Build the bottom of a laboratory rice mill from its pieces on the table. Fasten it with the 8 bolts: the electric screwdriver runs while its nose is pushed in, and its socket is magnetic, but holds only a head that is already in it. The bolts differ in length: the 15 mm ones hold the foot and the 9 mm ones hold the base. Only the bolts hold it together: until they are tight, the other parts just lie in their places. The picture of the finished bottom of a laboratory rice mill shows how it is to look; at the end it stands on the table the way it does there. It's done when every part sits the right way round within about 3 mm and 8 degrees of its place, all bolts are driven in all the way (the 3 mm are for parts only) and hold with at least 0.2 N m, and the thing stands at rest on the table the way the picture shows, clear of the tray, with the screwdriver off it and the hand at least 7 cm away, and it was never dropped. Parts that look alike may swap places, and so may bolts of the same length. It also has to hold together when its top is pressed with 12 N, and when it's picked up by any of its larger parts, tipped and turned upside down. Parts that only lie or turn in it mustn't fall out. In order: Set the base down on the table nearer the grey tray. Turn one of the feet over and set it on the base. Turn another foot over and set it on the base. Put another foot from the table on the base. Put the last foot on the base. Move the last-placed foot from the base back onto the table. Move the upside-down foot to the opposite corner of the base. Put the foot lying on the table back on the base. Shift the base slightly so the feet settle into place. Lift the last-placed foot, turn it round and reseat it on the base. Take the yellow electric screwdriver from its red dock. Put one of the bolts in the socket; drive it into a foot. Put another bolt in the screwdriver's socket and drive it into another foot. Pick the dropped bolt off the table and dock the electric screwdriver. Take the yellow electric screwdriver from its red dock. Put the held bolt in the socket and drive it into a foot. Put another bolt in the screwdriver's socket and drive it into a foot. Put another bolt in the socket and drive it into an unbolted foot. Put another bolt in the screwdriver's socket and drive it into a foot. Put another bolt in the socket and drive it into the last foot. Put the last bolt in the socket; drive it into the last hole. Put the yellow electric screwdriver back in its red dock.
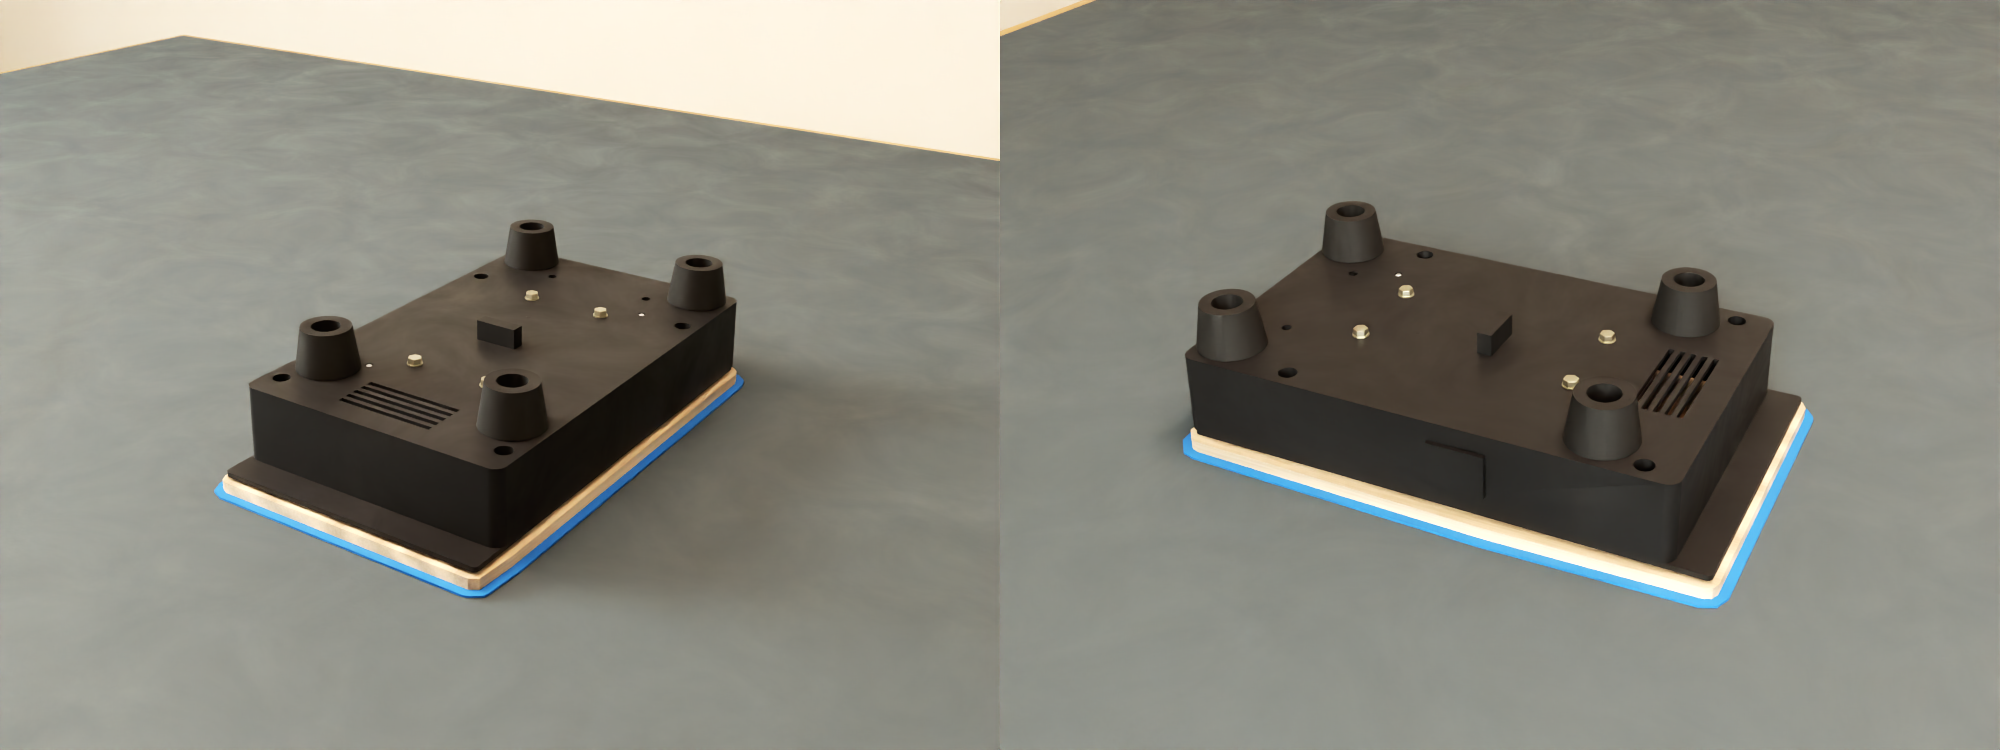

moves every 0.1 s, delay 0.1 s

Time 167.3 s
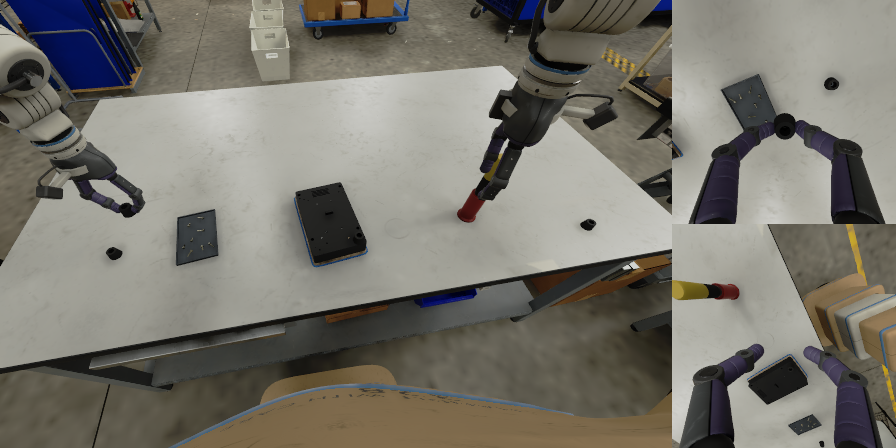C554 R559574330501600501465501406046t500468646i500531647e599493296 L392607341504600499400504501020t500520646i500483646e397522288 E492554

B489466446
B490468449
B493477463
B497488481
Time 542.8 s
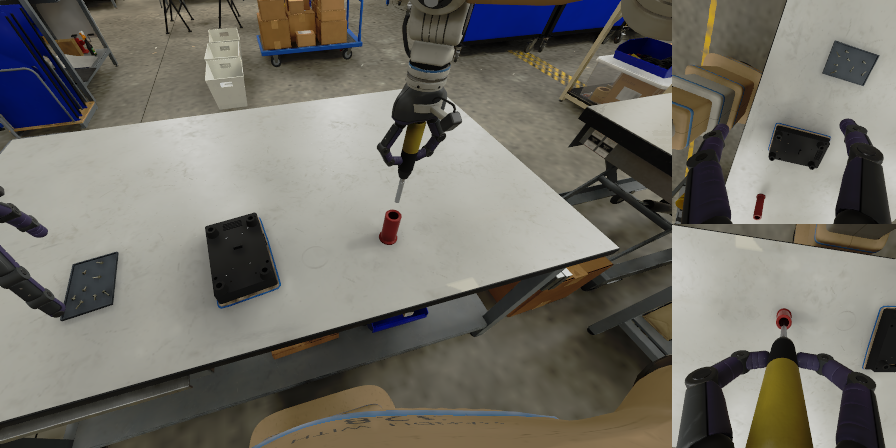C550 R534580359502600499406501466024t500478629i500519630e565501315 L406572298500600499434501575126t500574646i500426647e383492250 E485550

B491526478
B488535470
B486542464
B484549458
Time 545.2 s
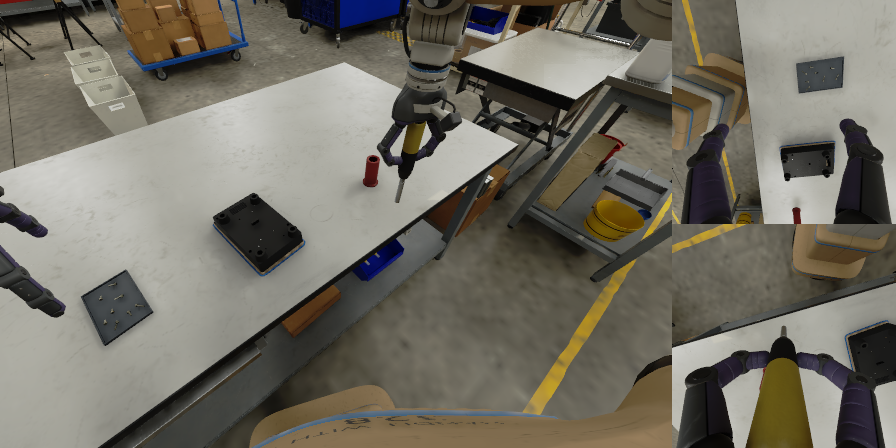C550 R534580359502600499406501466024t500478629i500519630e565501315 L406572298500600499434501575126t500574646i500426647e383492250 E485550

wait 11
Ri500471480
hold
hold
hold
hold
hold
E511500
E534500
E555500
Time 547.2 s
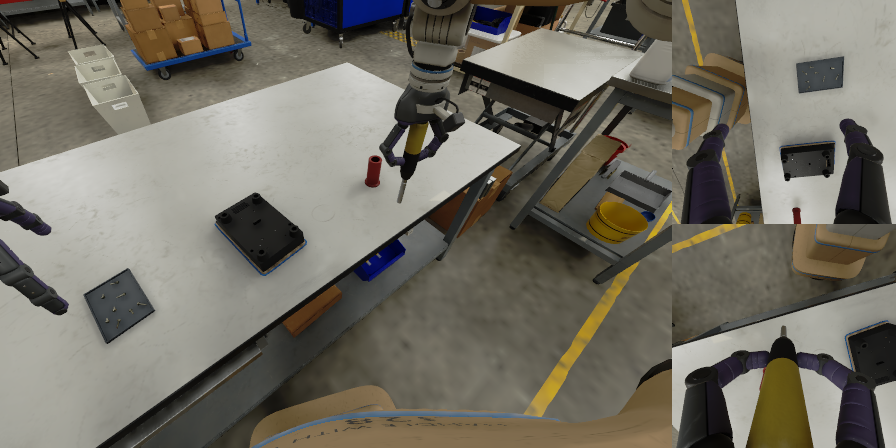C550 R537580358502600499405501468024t500478629i500519630e567501313 L407572300500600499436501577126t500574646i500426647e383492252 E486550

E560500
E544500
hold
hold
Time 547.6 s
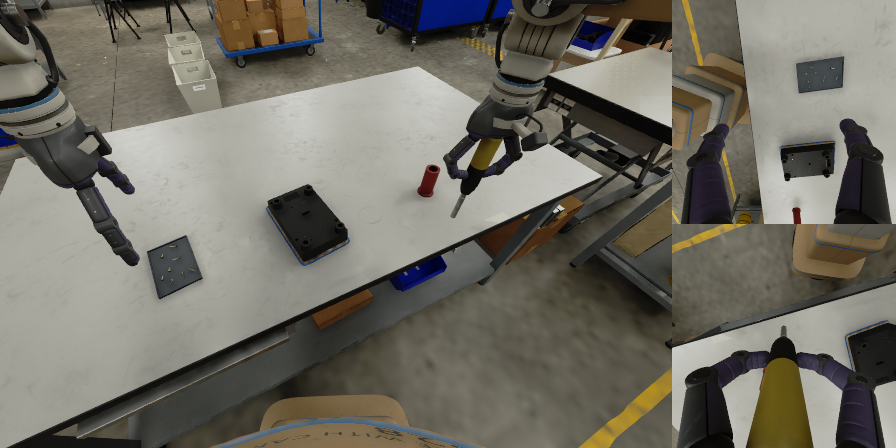C550 R563580346501600499400501490024t500478629i500519630e583501296 L424572318500600499454501589126t500574646i500426647e390492277 E499550

hold
hold
hold
hold
hold
hold
hold
hold
hold
hold
hold
Rt500519488
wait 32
R500498498 L500500499500501500500t500495500i500506500
R498498498500501503500 L497505501500506500500t500488500i500512500
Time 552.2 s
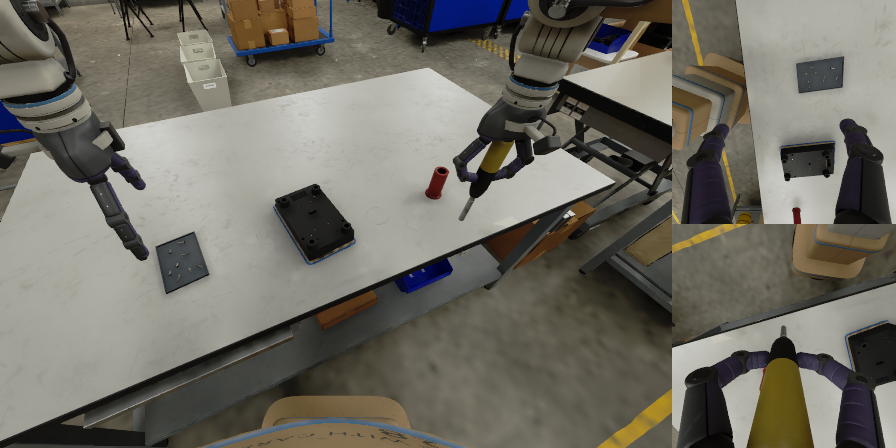C550 R565580345501600499400501492024t500479629i500519630e584501294 L426572319500600499456501590126t500574646i500426647e391492279 E500550

R495498497500502506500 L494512504500512500500t500488500i500511500
R489499496500503510500 L489523509501521500500t500490500i500511500
R483499496499504514500 L485533512501530500500t500494500i500511500
R478499495499505518500 L483539514500535500500t500495500i500511500
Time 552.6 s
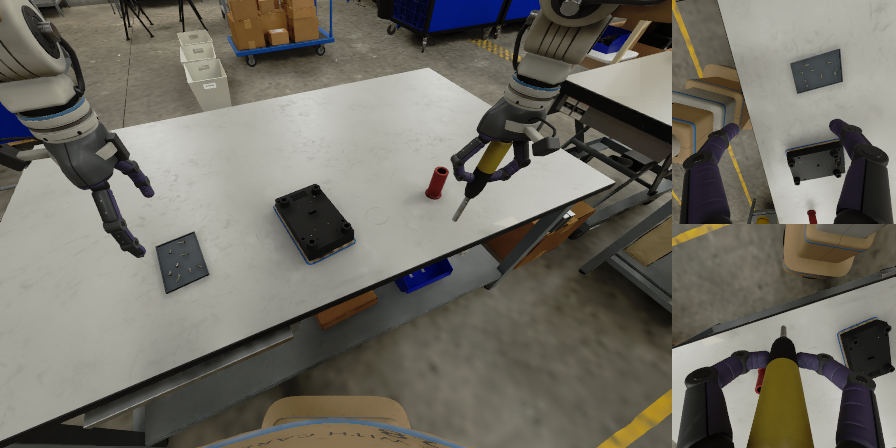C550 R563580345493600499400493495024t500479629i500519630e588502294 L423578322500600499473501596105t500561646i500439647e390495281 E500550

R475501494500506521500 L482541515501537500500t500495500i500511500
R474502492500507523500 L481542515501539500500t500494500i500511498e493532515
R473503491500507524500 L481541514501539500500t500493499i500511493e491538514
R472505491501507523500 L480541514501538500500t500492500i500512488e494537512
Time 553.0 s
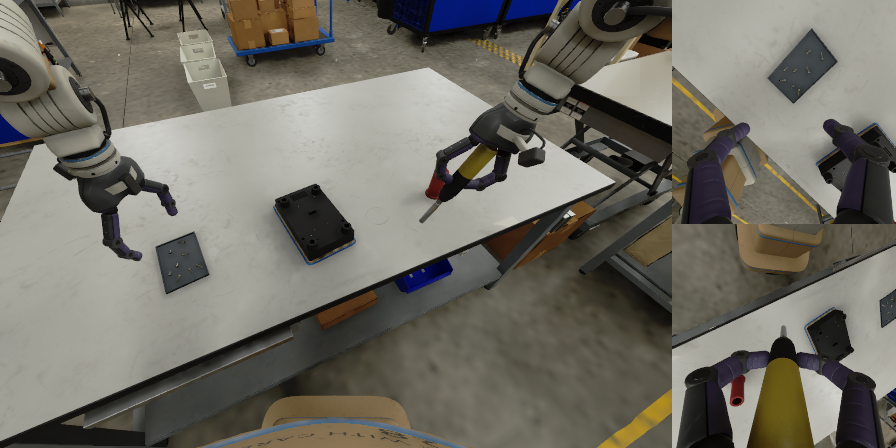C550 R551582343465594501407465503024t500478629i500519630e601510292 L415596329499600498527502596084t500554646i500453647e388506287 E500550

R471508490502507523500 L480542514501538499500t500492498i500512486e497535511
R468510488503507523500 L481543514501538500500t500492495i500511490e500536511
R467512487503506523500 L483541514502536500500t500492492i500510495e503536511
R467513487504506523500 L486537511501528500500t500491489i500509499
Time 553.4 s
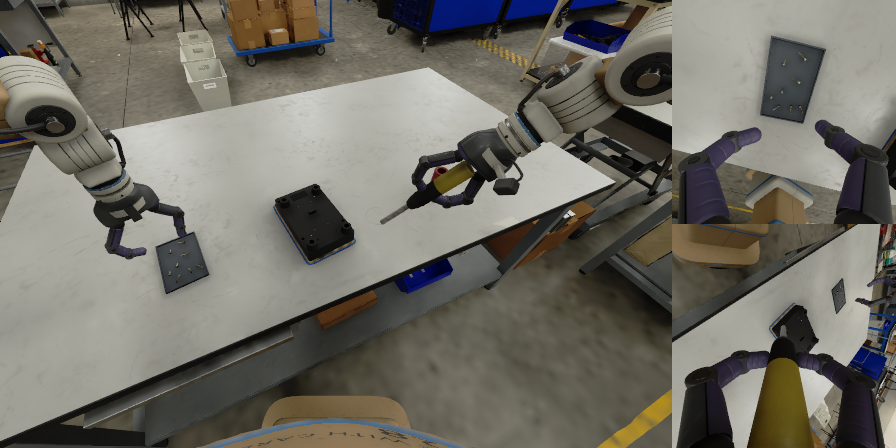C550 R537585339437577508424436510024t500478629i500519630e615524287 L407614336499600498574502567057t500543644i500469632e386520291 E500550

R465512487505507524500 L489532508501520500500t500489489i500511500e507525508
R465513486504507522500e506543491 L495527504502511500500t500491492i500505500
R463514486504506522500i500471480 L499522501t500493496i500505499e504521504
R461512486506506521500 L500514500t500495499i500503500
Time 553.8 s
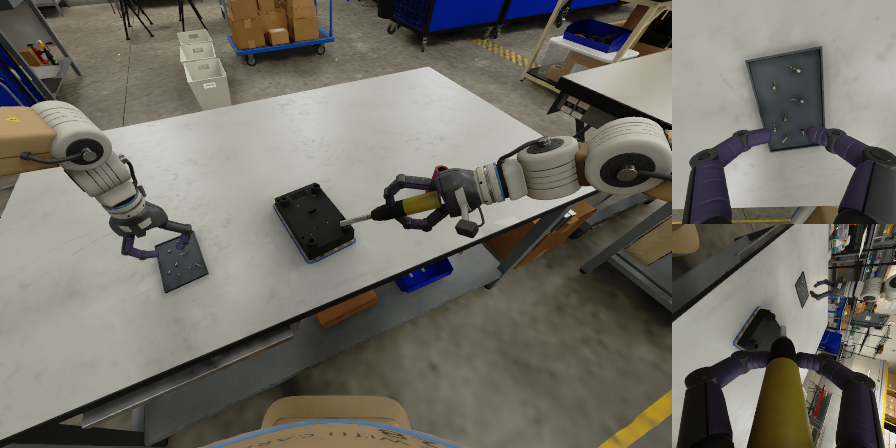C550 R522591335417552519449415513024t500478629i500519630e620542282 L403629339499600498592501540033t500530631i500480631e388531295 E500550

R462517486506506520500 L499513498t500495500i500503500
R462515487506506519500e482550499 Lt500491500
R462514488506506518500 L501500499500500500500t500494500
R466512490505506516500 Lt500496500
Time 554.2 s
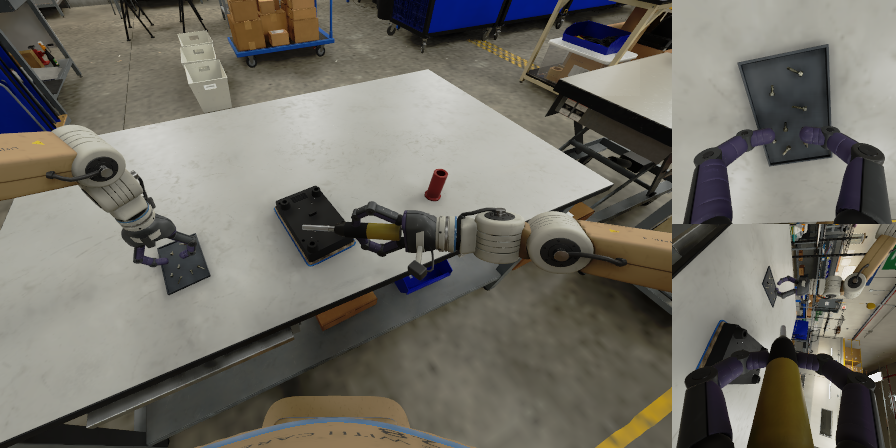C550 R505598331408525529477403508023t500478629i500518630e615562281 L403636340499600499592501540023t500523630i500483631e389537295 E500550

R472509492505505513500 Lt500499500
R479508493504503509500 Lt500499499i500505498
R486504495503502506500 Lt500495497i500510495
R493501496 Lt500498500i500499500
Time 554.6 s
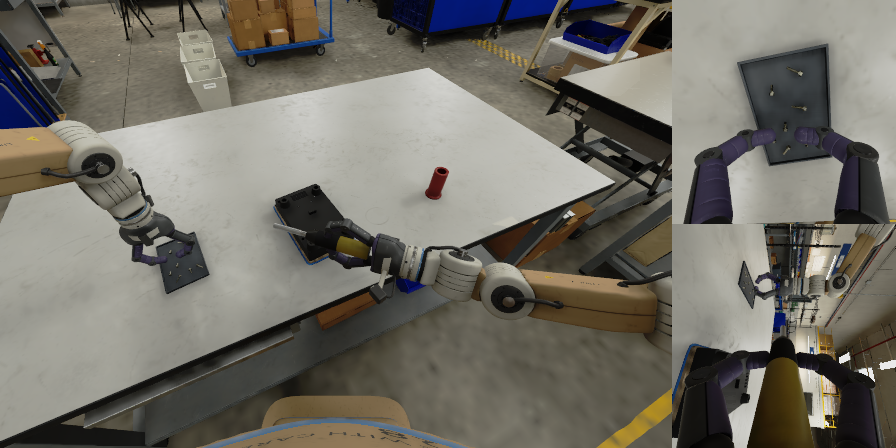C550 R493601328407505536496400502023t500478629i500518630e606577279 L403635340499600499592501540018t500519630i500484630e389537295 E500550

hold
R500499498
hold
hold
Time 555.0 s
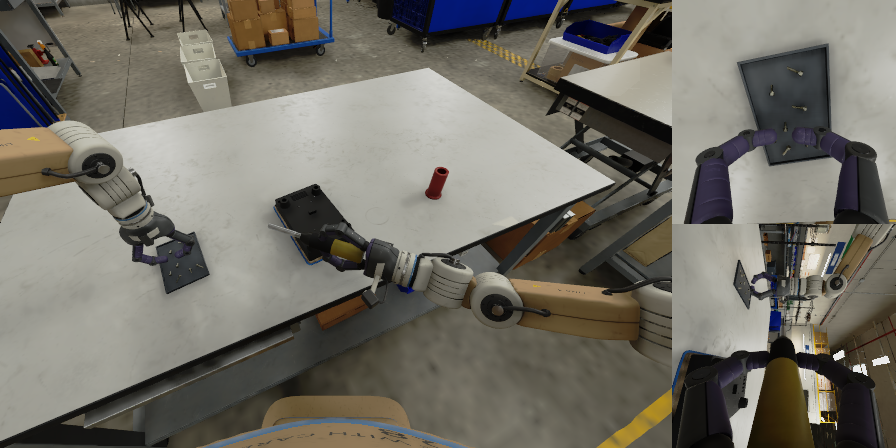C550 R491602328407502537498400501023t500478629i500518630e604579279 L403635340499600499592501540016t500517630i500484630e389537295 E500550

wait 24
L501499499t500499499i500502499
L501501498t500495497i500508496
L501504497500501500500t500490495i500515492
L501506498500502501500t500485492i500522486
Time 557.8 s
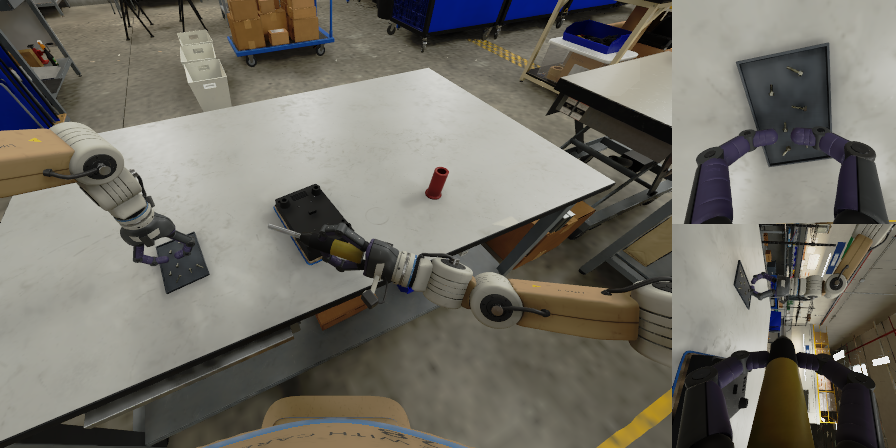C550 R491602328407502537498400501023t500478629i500518630e603579279 L403636340499600499592501540009t500514628i500488628e389537295 E500550

L502507498501502501500t500487493i500519488
L502506498t500505504i500492506
L501504498500501500500t500506505
L501502498
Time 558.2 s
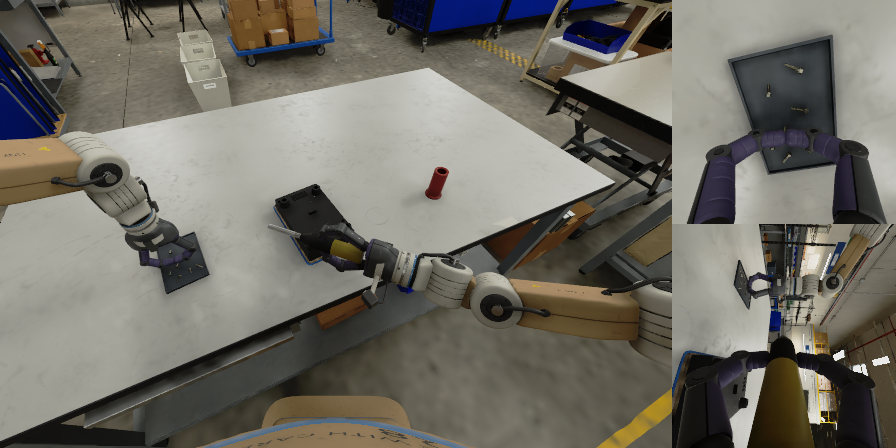C550 R491602327407502537498400501023t500478629i500518630e603579279 L403639340498600499593502538000t500509627i500494627e389539295 E500550

hold
Li500499501
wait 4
L500500499
L500501499
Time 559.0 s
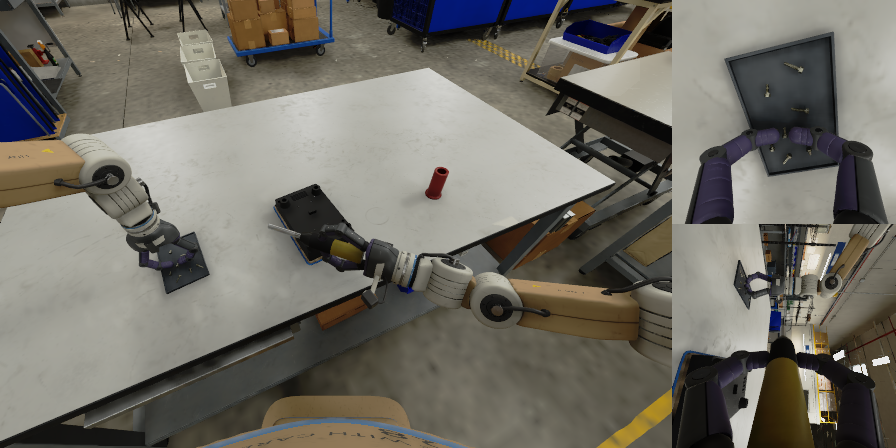C550 R491602328407502537498400501023t500478629i500518630e603579279 L403640339499600499593502537009t500513630i500488630e390540296 E500550

L501501499
L501501498
L501501498
L500501498
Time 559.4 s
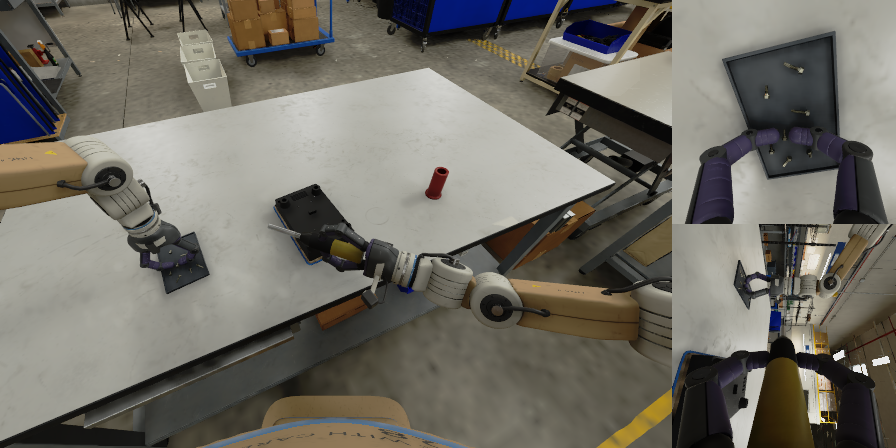C550 R491602327407502537498400501023t500478629i500518630e603579279 L403641339499600499593502537009t500513630i500488630e390540296 E500550

hold
L500501498i500501500
Lt500498499i500504498
Lt500496498i500506497
hold
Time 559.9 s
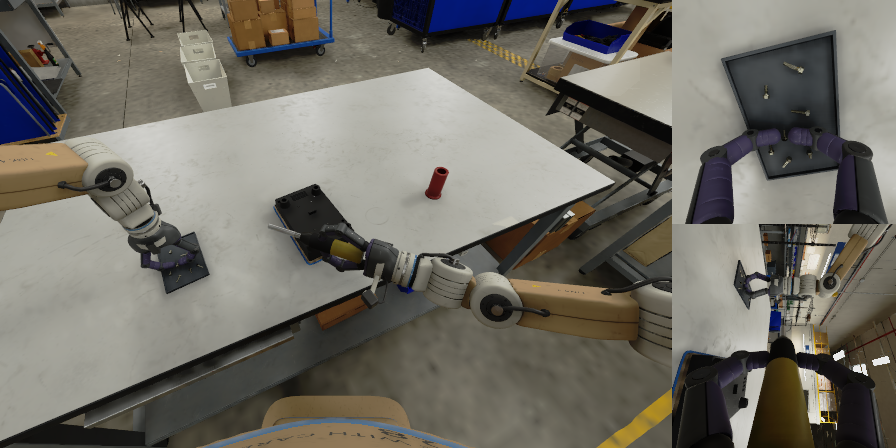C550 R491602328407502537498400501023t500478629i500518630e603579279 L403641340499600499593502537005t500512629i500490629e390541296 E500550

Lt500497500i500504499
L500500499
Lt500498501i500502500
Li500503499
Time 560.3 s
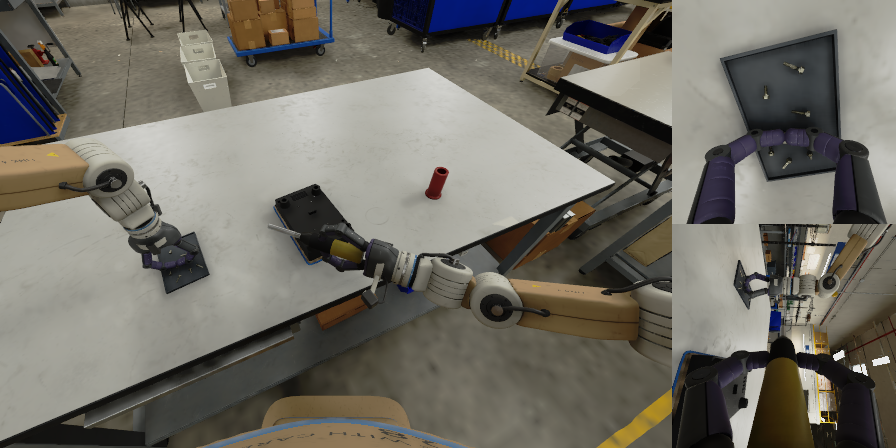C550 R491602328407502537498400501023t500478629i500518630e603579279 L403642340499600499593502537000t500508627i500493628e390541296 E500550

L500501498t500498500
Li500504499
hold
hold
hold
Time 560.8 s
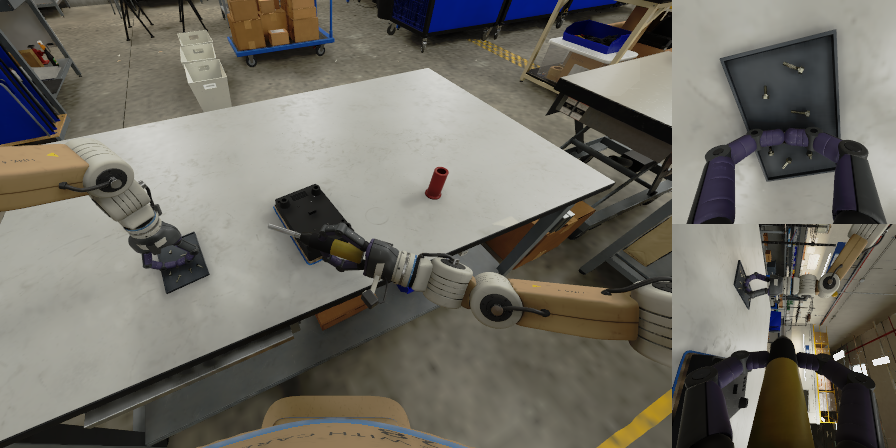C550 R491602328407502537498400501023t500478629i500518630e603579279 L403642340499600499593501537000t500508628i500493628e390541296 E500550

Lt500498500
hold
Lt500496499i500507497e501506500
L500500498t500492497i500512493
L500498498t500490495i500516490
L500496498t500490494
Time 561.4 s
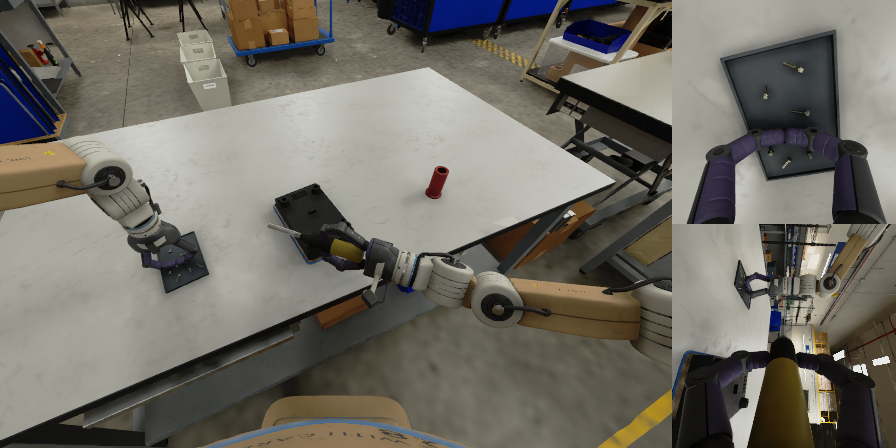C550 R491602328407502537498400501023t500478629i500518630e604579279 L403641340499600499593501537000t500508628i500493629e390541296 E500550

L500493499t500490493i500517488
L501489499
L502487499
L501485499
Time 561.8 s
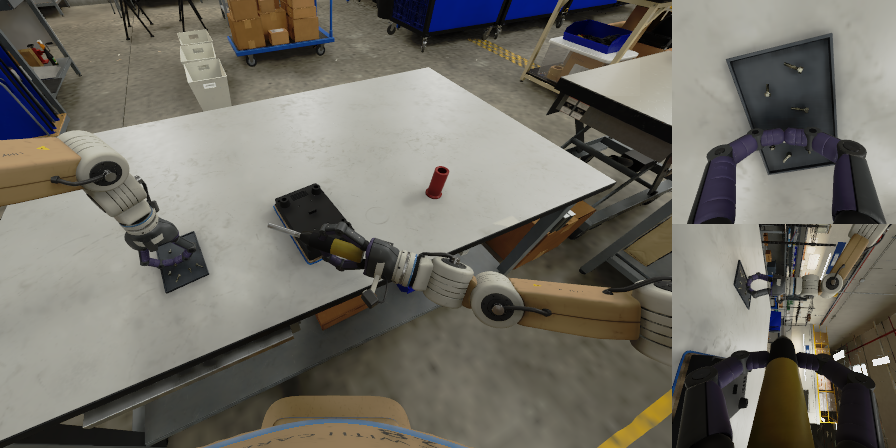C550 R491602327407502537498400501023t500478629i500518630e604579279 L403638339499600499593502537000t500507628i500494629e389540295 E500550

L500486499
Ri500471481 L501491498t500490494
Li500517488
Lt500492496i500514491
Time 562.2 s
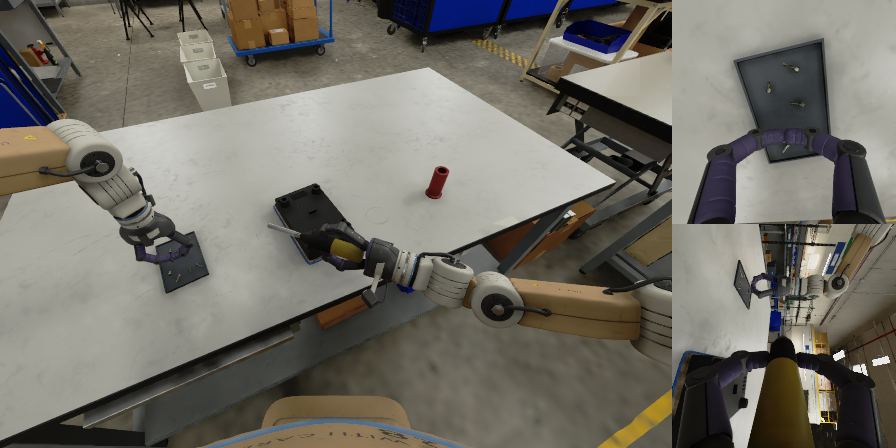C550 R491602327407502537498400501023t500478629i500518630e604579279 L404634339499600499593502537000t500507628i500494629e388537295 E500550

L500498499t500495497i500510493
Lt500497499i500507496
Lt500499500i500504497
hold
Ri500471480
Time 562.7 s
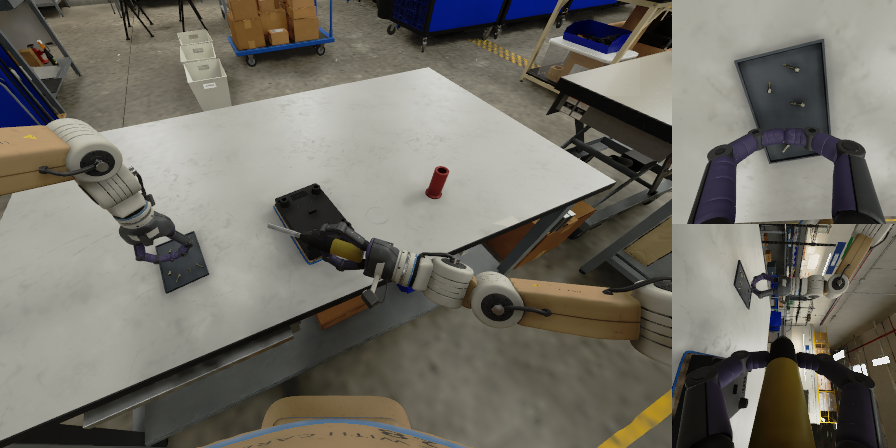C550 R491602327407502537498400501023t500478629i500518630e604579279 L403634339499600499593502537000t500507629i500494630e388537295 E500550

hold
hold
hold
hold
hold
hold
hold
hold
hold
Li500505497
hold
hold
hold
hold
hold
hold
hold
Li500505496
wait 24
Lt500499500
hold
hold
R500498499500500501500
R496498500 L501496499
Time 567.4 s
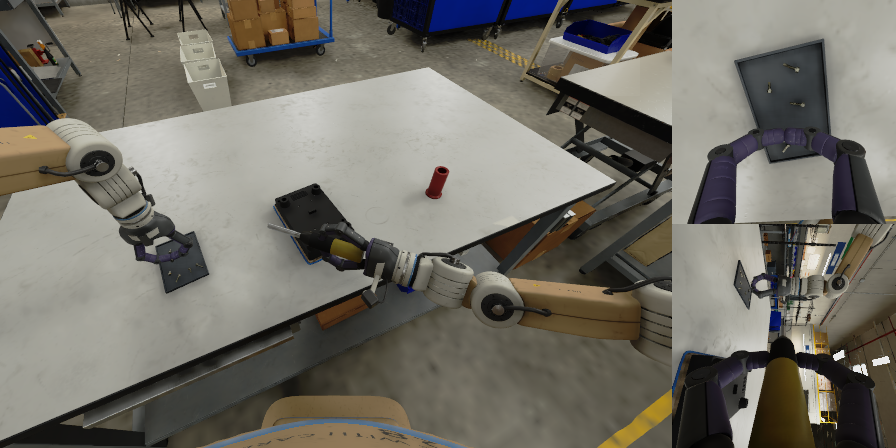C550 R491602327407502537498400501023t500478629i500518630e604579279 L403634339499600499593502537000t500507629i500494630e388537295 E500550

R492498502 L501493499
R488498504501501501500 L502489499500499500500
R485498505e483503507 L503485499500498500500
R485499505500500501500 L509481499500496500500
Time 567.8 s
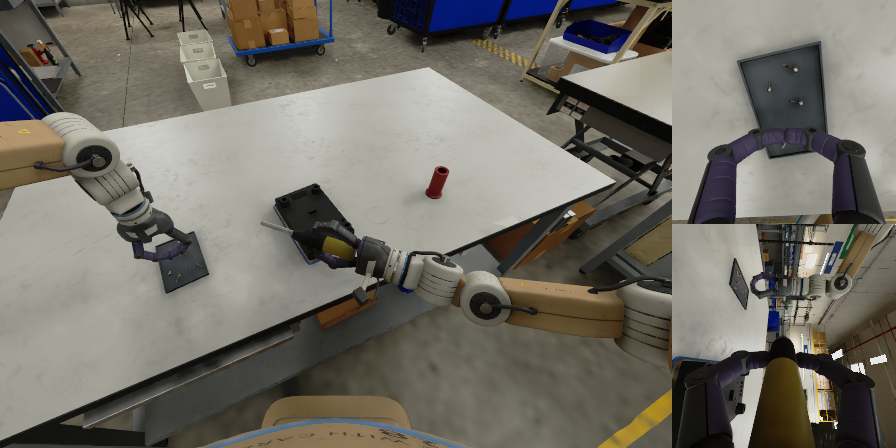C550 R487602329407500538500400500023t500478629i500518630e600581280 L404631339499600499592502538000t500507629i500494630e388535294 E500550

R485498505500500501500 L516479500500492500500
R489498503 L524479502500487500500
R492498502 L530478504500483500500
R496499502 L535479504500481500500e523488512
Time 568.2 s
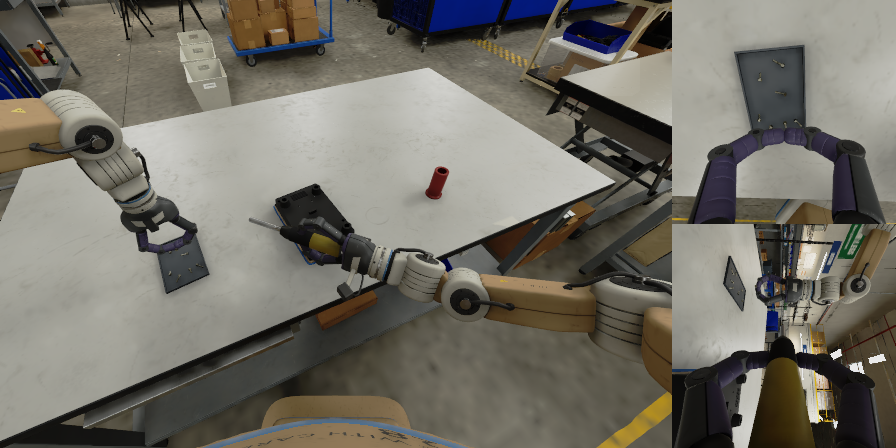C550 R481602331407499538501400500023t500478629i500518630e594582282 L411623341499600500586501551000t500507629i500494630e389532295 E500550

R497499501e494499503 L536480504500481500500
L537479504500481500500e528485512
R500500499 L538479502499480500500e530482511
L540474504500479500500e533478510
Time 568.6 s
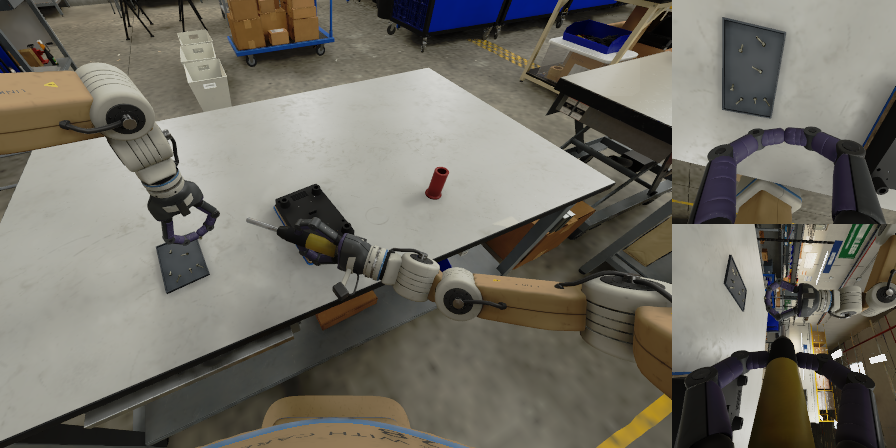C550 R480603332408499538501400500023t500478629i500518630e592583283 L427615343499600499568501574000t500507629i500494630e398528300 E500550

L537478502500480500500e532484508
L533480503500483500500
L527485503500485500500e527492505
L520488502500489499500
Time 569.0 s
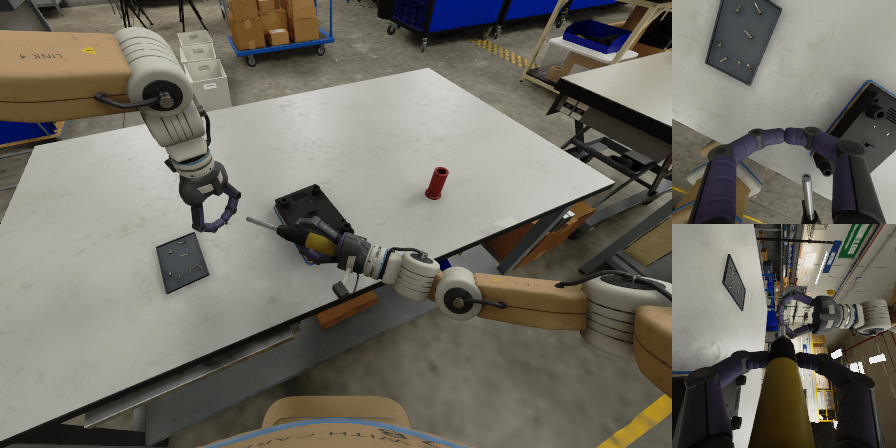C550 R479603332408499538501400500023t500478629i500518630e592582283 L442607344499600499545501589000t500507629i500494630e410520303 E500550

L513491500500493499500
Le509497500
hold
L500499498500500500500
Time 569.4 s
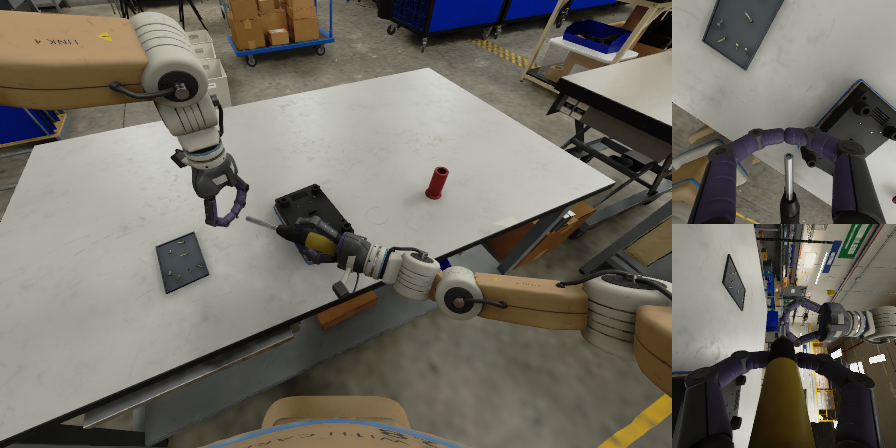C550 R479602332407499538501400501023t500478629i500518630e592582283 L446603345500600499537501593000t500507629i500494630e416516303 E500550

hold
L500499498
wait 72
R500498499499500501500 L501498498
R500498499496500502500 L502498498
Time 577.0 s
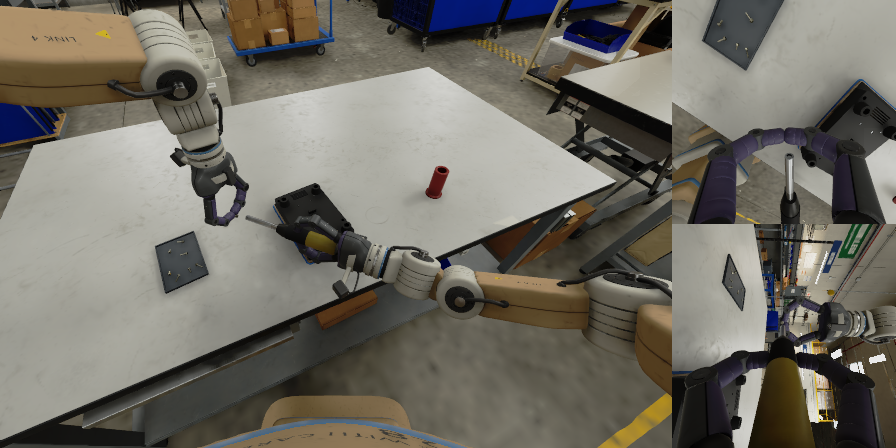C550 R479602332407499538501400500023t500478629i500518630e592582283 L446603345500600499536501593000t500507629i500494630e416516303 E500550

R500498499493500502500 L503498497
R501498499491500503500 L503499497
R501499499490500504500 L503499497
R501499499488500504500
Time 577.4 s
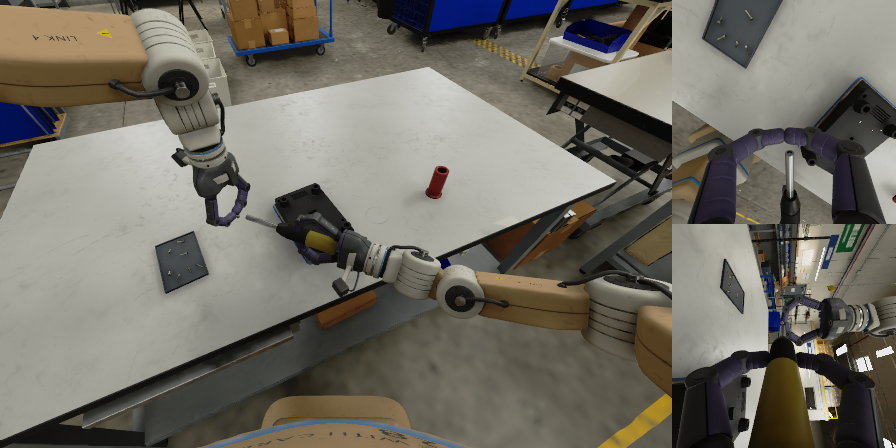C550 R480601332408499538505401510023t500478629i500518630e592582282 L447603344500600499536501593000t500507629i500494630e416515303 E500550

R500499499487500505500
R500499499488499505500
R500499499488499504500
R500499500488500504500
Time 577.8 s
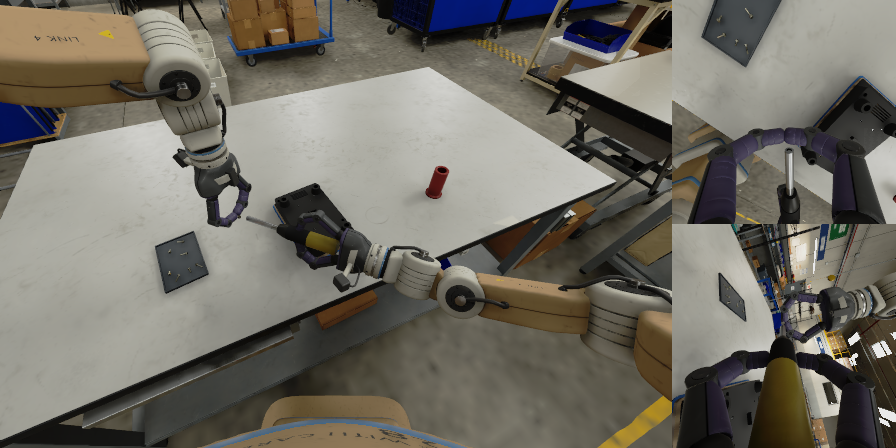C550 R480602332407500538512405528023t500478629i500518630e592584281 L448603344500600499536501593000t500507629i500494630e417515303 E500550

R500499499490500504500
R501498498492500503500
R501499498494500502500
R500499499496500501500
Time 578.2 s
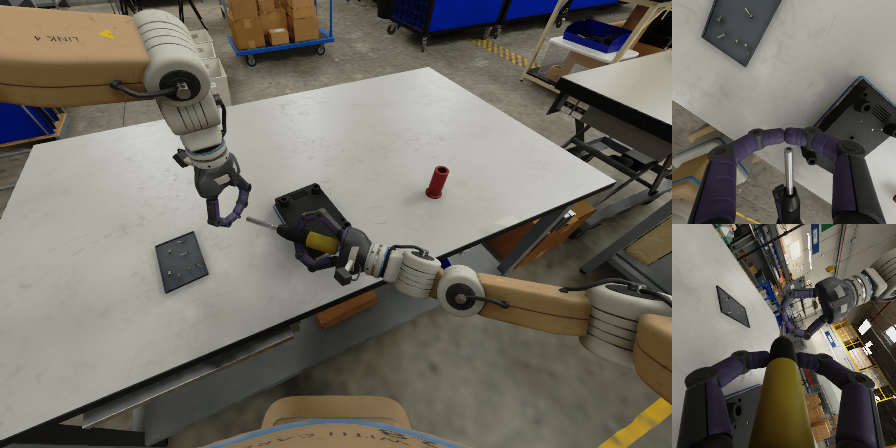C550 R480602332407500538517411542023t500478629i500518630e592584280 L448603344500600499536501593000t500507629i500494630e417515303 E500550

Re498496502
hold
hold
hold
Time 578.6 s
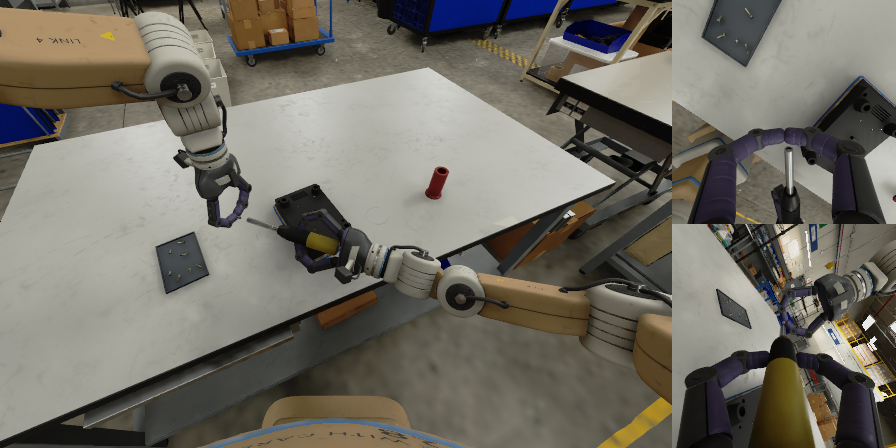C550 R480603332407501537518413545023t500478629i500518630e592584281 L448604344500600499536501593000t500507629i500494630e417516303 E500550

hold
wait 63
L501499498
L503499498499500501500
L504500498
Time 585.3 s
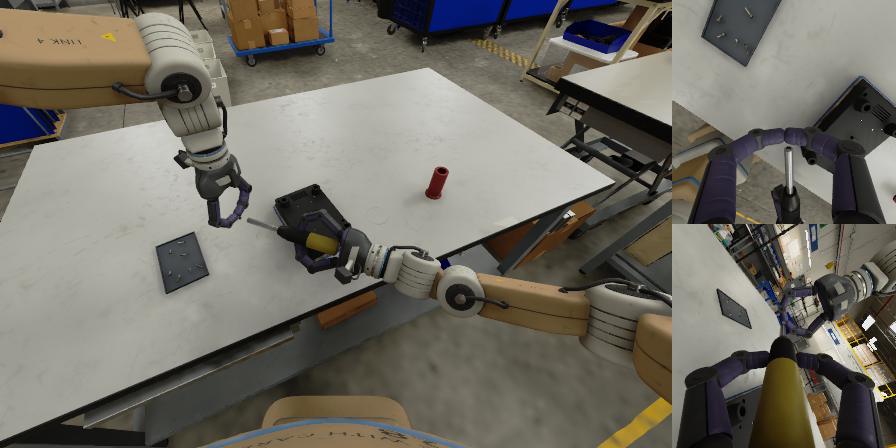C550 R480603332407501537518413545023t500478629i500518630e592584281 L448604344500600499536501593000t500507629i500494630e417516303 E500550

L506500498499500501500
L506500498498500501500
L506500498
L505500498
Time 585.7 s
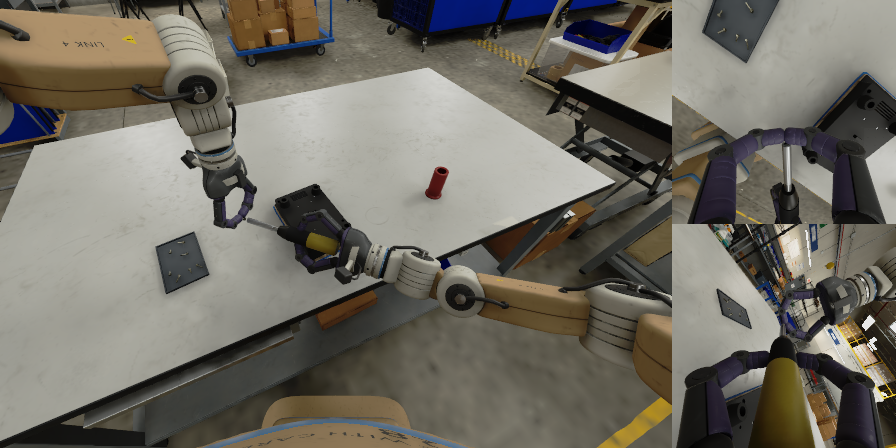C550 R480603332407501538518413545023t500478629i500518630e592584281 L450604344498600496536504593000t500507629i500494630e421517304 E500550

L503499498
L502498498
L502499498
L502499498
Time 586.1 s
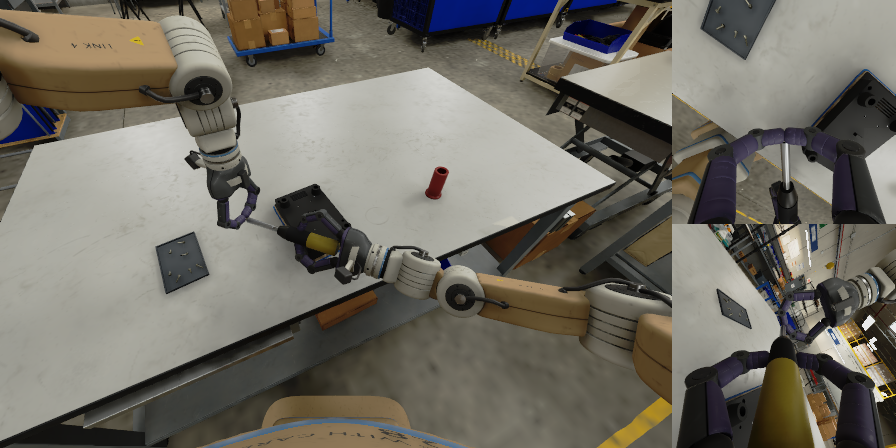C550 R480603332407501538518413545023t500478629i500518630e592584281 L452604344498600496536504593000t500507629i500494630e422517304 E500550

L501499498
hold
L501498498
hold
L500498498
L499499498
L497499499
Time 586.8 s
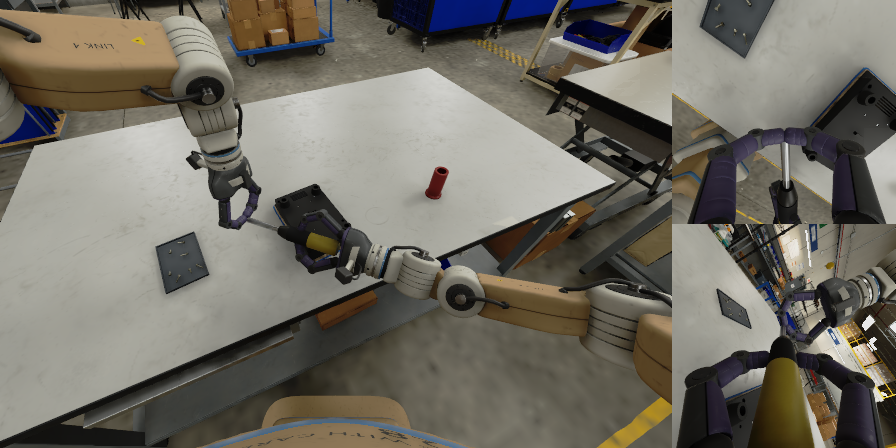C550 R480603332407501538518413545023t500478629i500518630e592584280 L452605343498600496536504593000t500507629i500494630e423517304 E500550

R500498499 L495499500
L493499501
L492499501i500506495
L492498500t500497498i500504498
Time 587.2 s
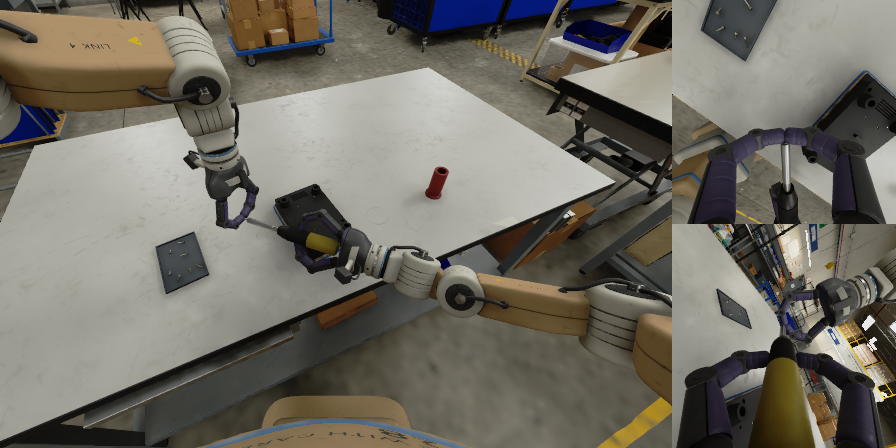C550 R480603332407501538518413545023t500478629i500518630e592584281 L450605344498600496536504593000t500507629i500495629e422517304 E500550

L492498498t500496498i500504498
L501499498i500505498
Lt500496498i500506497
Lt500496498i500507496
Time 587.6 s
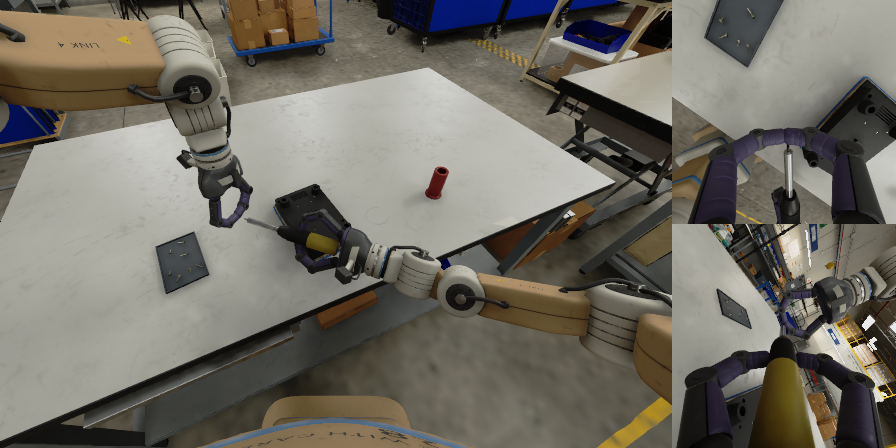C550 R480603332407501537518413545023t500478629i500518630e592584281 L449605344498600496536504593000t500506629i500495629e420517304 E500550

Lt500495497i500508495
Lt500494497i500509495
Li500509494
Lt500493496i500510494
Li500511493
Lt500492495i500512492
Li500513492
Lt500492494i500514491
Lt500491494i500515490
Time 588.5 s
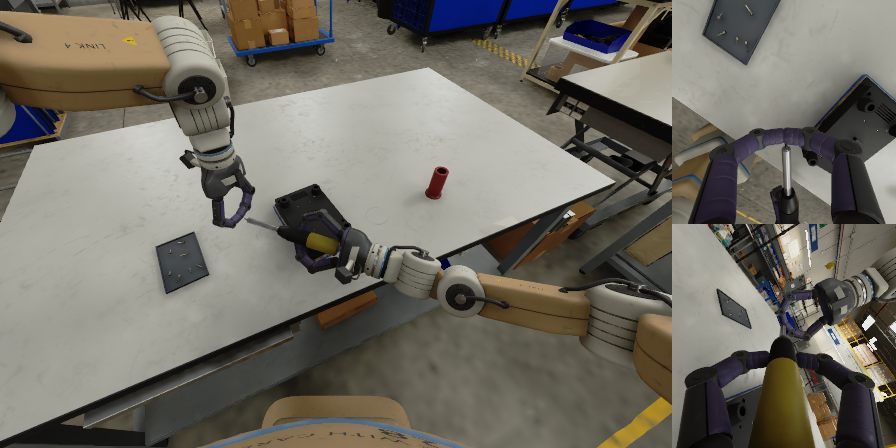C550 R480603332407501537518413545023t500478629i500518630e592584281 L449605344498600496536504593000t500505629i500496630e421517304 E500550

Lt500490493
Li500516489
Lt500489492i500517488
hold
Li500518487
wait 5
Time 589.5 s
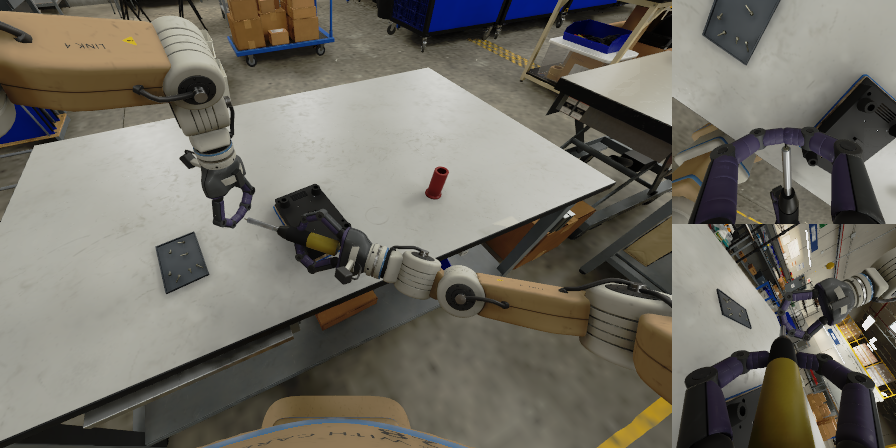C550 R480603332407501537518413545023t500478629i500518630e592584281 L449605344498600496536504593000t500505629i500496630e421517304 E500550

hold
hold
hold
hold
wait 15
